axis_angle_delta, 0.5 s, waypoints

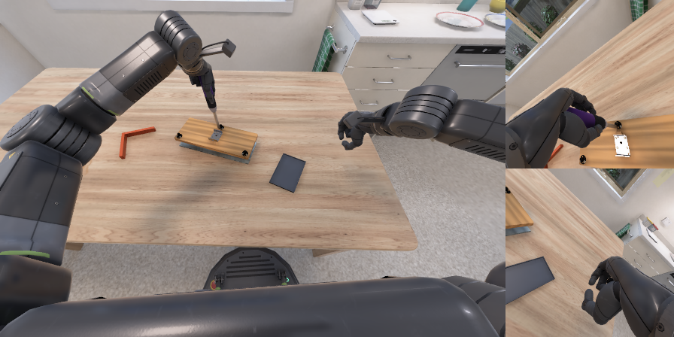R 432 -299 163, 0 0 -100, 100 0 0, 1, tips 17 35 106, 18 59 107, 6 43 74, -10 40 66, -21 39 60. L 628 108 201, -5 -1 -100, -100 -1 5, 20, tips 22 -28 124, 24 -63 125, 5 -63 124, -10 -43 56, -22 -42 51. Base. Head -3 53. Camera 105 -6 558, 53 -3 -85, -6 -100 0

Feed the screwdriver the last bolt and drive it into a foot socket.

right position: 0.1 0.0 -0.1; rotation: -0.03 1.00 0.03 0.1; thumb: 0.0 0.0 0.0; index: 0.0 0.0 0.0; middle: 0.0 0.0 -0.1; ring: 0.0 0.0 0.0; little: 0.0 0.0 0.0
left position: 0.0 0.0 -1.2; rotation: -0.03 0.79 -0.61 0.5; gripper: 0.0; thumb: -0.5 -2.9 -1.1; index: -0.2 1.5 -0.5; middle: 0.1 1.4 -0.6; ring: 0.0 0.0 0.0; little: 0.1 0.1 0.1
base: 0.0 0.0 0.0
